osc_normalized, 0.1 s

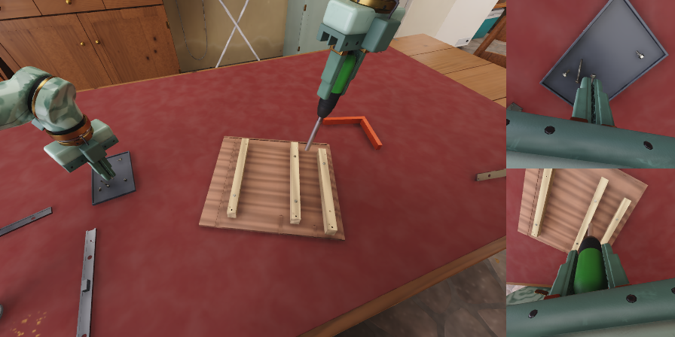R 543 -193 1007, -1 13 -99, 39 -91 -13, 30. L 591 295 794, 0 0 -100, 75 -66 0, 2. Base. Head -8 50. Camera 217 -10 1207, 64 -9 -77, -13 -99 0

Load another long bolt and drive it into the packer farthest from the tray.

[-0.042, 0.167, 0.018, 0.131, 0.028, -0.106, 0.63, -0.008, -0.011, 0.083, -0.015, -0.002, -0.042, 1.00, 0.000, 0.000, 0.000, 0.000, 0.000]
